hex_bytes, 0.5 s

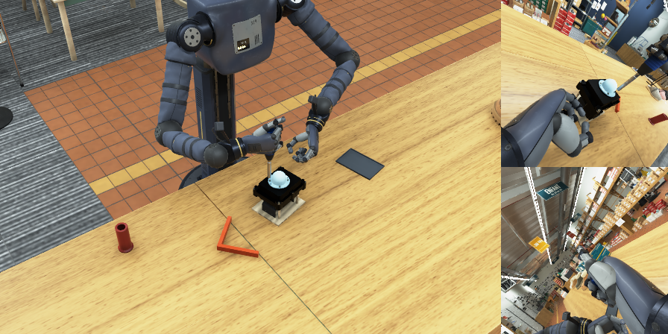R 83 1092 1411, 56 -11 82, 81 -13 -57, 0, tips 68 94 79, 22 37 74, 5 29 65, -11 28 64, -28 40 74. L 128 1310 1499, -84 41 -37, -47 -18 86, 3, tips 18 -34 106, 18 -61 108, 6 -43 74, -10 -40 66, -22 -39 59. Base. Camera 1415, 0 67 74, 100 1 0

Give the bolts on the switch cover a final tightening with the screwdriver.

8F284E7EB7FF80B802FFF800800800800800800800800800800800800800800800800800800800800800F84800800800800800800800800800800800800800800800800800800
